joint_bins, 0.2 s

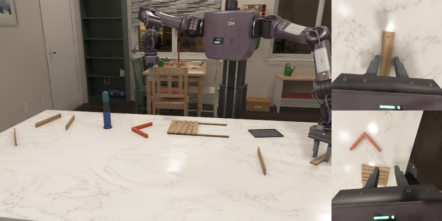R joints 119 56 -122 108 -77 12 13, 459 -287 1022, 0 0 -100, -82 -58 0, 38. L joints 77 57 -125 53 -47 20 -107, 459 554 773, 0 -1 -100, -39 -92 1, 36. Torso joints 784. Base. Camera 1614 504 1273, -82 -49 -30, -52 86 0

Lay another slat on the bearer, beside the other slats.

128 128 128 128 128 128 128 87 127 128 128 127 130 127 128 73 128 128 128 128
